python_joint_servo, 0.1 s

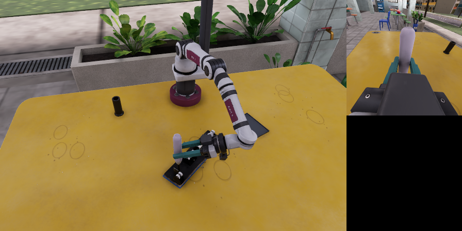R joints -9 72 49 -106 121 85, 494 -140 159, -20 -93 -30, -98 21 0, 29. Camera 1053 -237 860, -73 11 -68, 18 98 -2
arm.servo_j([-0.160, 1.263, 0.856, -1.847, 2.116, 1.483])
arm.gripper.move(0.029)

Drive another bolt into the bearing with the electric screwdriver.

arm.servo_j([-0.159, 1.267, 0.858, -1.841, 2.108, 1.495])
arm.gripper.move(0.000)
